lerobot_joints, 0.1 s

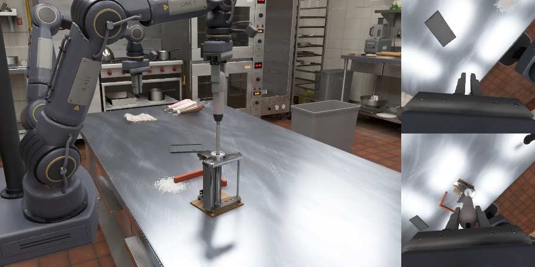R joints -16 23 -7 62 -17 99 54, 493 -232 369, 0 0 -100, -72 -69 0, 35. L joints 11 11 8 87 -22 81 -61, 433 329 276, 0 0 -100, -87 -50 0, 10. Torso joints 448. Base. Camera 34 -1049 529, 42 86 -30, 90 -45 0
{"right_j1.pos": -16.3, "right_j2.pos": 22.6, "right_j3.pos": -6.9, "right_j4.pos": 61.8, "right_j5.pos": -17.2, "right_j6.pos": 98.6, "right_j7.pos": 53.8, "right_grip.pos": 32, "left_j1.pos": 11.2, "left_j2.pos": 11.0, "left_j3.pos": 7.7, "left_j4.pos": 87.1, "left_j5.pos": -21.7, "left_j6.pos": 81.1, "left_j7.pos": -60.7, "left_grip.pos": 9, "t1.pos": 448.4, "forward.pos": 0.0, "left.pos": 0.0, "turn_left.pos": 0.0}

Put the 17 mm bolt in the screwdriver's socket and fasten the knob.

{"right_j1.pos": -16.2, "right_j2.pos": 22.5, "right_j3.pos": -6.9, "right_j4.pos": 62.5, "right_j5.pos": -17.1, "right_j6.pos": 98.0, "right_j7.pos": 53.9, "right_grip.pos": 23, "left_j1.pos": 11.2, "left_j2.pos": 11.0, "left_j3.pos": 7.7, "left_j4.pos": 87.0, "left_j5.pos": -21.6, "left_j6.pos": 81.2, "left_j7.pos": -60.7, "left_grip.pos": 9, "t1.pos": 448.3, "forward.pos": 0.0, "left.pos": 0.0, "turn_left.pos": 0.0}
